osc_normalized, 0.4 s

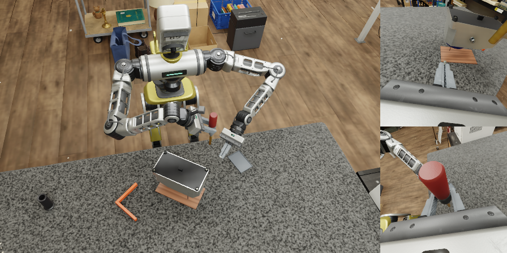R 428 100 348, 1 80 -61, 100 -2 0, 32. L 456 160 146, 60 -64 -48, -73 -68 0, 2. Base. Camera 1125 -171 1316, -59 15 -79, 21 98 3

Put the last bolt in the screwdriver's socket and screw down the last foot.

[0.000, 0.000, 0.000, 0.000, 0.000, 0.000, 1.00, -0.024, -0.071, 0.017, -0.060, -0.048, -0.197, 1.00, 0.000, 0.000, 0.000]
